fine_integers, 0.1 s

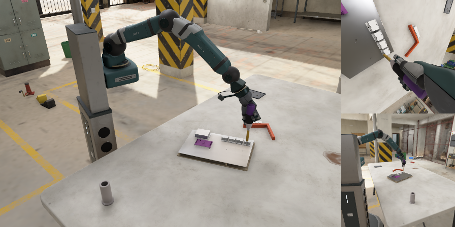R 441 -639 171, -14 -84 -53, 75 26 -61, 0, tips 71 93 78, 22 49 85, 5 41 73. Base. Camera -382 -1406 815, 41 78 -48, 87 -49 -4
44082,-63889,17099,11352,22481,-13343,0,7095,9304,7764,2185,4858,8521,469,4144,7269,0,0,0

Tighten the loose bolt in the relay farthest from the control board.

44185,-63893,17679,11376,22501,-13305,0,6359,9623,7944,2190,4715,7938,555,4278,6568,2,0,3
